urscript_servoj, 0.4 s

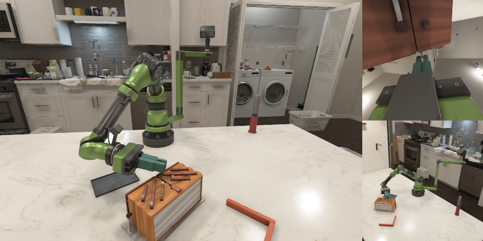R joints 44 51 -35 103 42 138 -25, 328 -303 136, 88 46 -15, -47 88 -4, 6. Camera 634 -599 417, -59 74 -33, 78 62 0
servoj([0.7706, 0.8915, -0.6138, 1.8058, 0.7291, 2.4165, -0.4374])
rq_move(239)

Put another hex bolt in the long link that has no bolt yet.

servoj([0.7752, 0.8909, -0.6110, 1.8079, 0.7254, 2.4156, -0.4411])
rq_move(255)
